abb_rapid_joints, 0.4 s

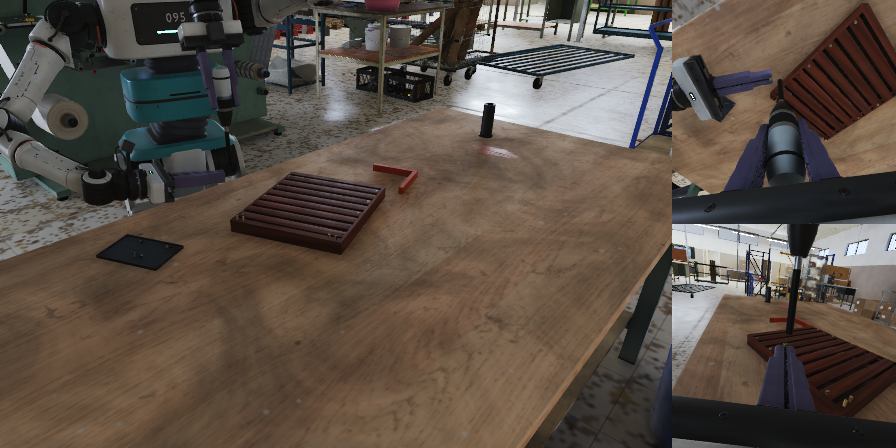R joints 34 41 -57 84 -37 54 -100, 440 -19 100, -1 99 -11, 100 0 -2, 2. L joints 107 17 -87 107 -93 92 -90, 446 11 271, 36 -1 -93, 0 100 -1, 37. Torso joints 339. Base. Camera 1524 -322 559, -77 44 -47, 49 87 0
T_ROB_R: MoveAbsJ [33.7,40.8,-56.9,84.3,-37.5,54.3,-100.0], vmax, fine, tool0;
T_ROB_R: g_MoveTo 1.6;
T_ROB_L: MoveAbsJ [107.3,17.0,-87.3,107.1,-93.2,92.0,-89.8], vmax, fine, tool0;
T_ROB_L: g_MoveTo 37.0;
Set_torso [338.7];
Set_base [0.0,0.0,0.0];

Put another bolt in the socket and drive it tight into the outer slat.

T_ROB_R: MoveAbsJ [33.7,39.7,-57.1,84.4,-38.1,53.2,-100.3], vmax, fine, tool0;
T_ROB_R: g_MoveTo 0.1;
T_ROB_L: MoveAbsJ [107.5,16.2,-87.1,105.6,-92.0,92.8,-90.7], vmax, fine, tool0;
T_ROB_L: g_MoveTo 0.5;
